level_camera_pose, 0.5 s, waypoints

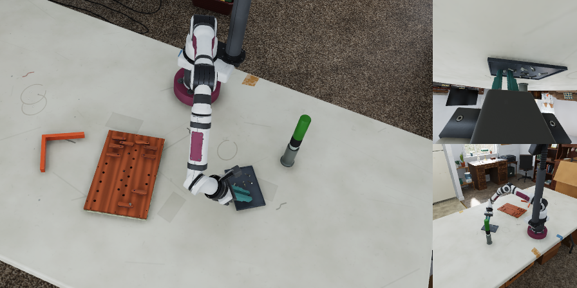R 229 1237 673, 70 68 23, -31 0 95, 10. Camera 1255, 9 82 57, 99 -11 0
R557809418570568523469500595010

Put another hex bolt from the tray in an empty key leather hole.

R557810418569568523469500595000
